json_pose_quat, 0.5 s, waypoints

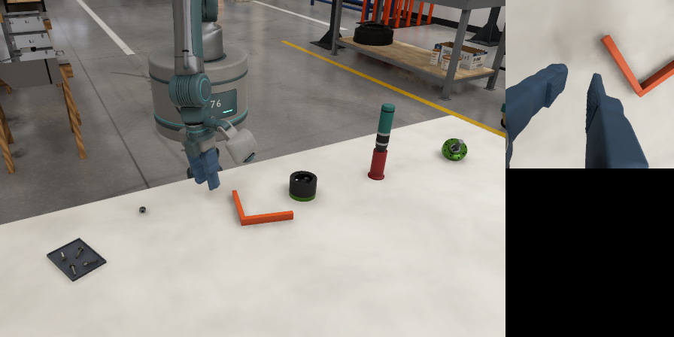R 528 -172 66, 8 14 -99, 93 35 13, 30. Base. Camera 1380 -500 635, -77 40 -50, 46 89 1
{"arm": {"position": [0.528, -0.172, 0.066], "rotation": [0.006, -0.564, -0.822, -0.081], "gripper": 0.030}, "base": [0.000, 0.000, 0.000]}

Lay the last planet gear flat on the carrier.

{"arm": {"position": [0.506, -0.260, 0.056], "rotation": [-0.006, -0.301, -0.948, -0.103]}}
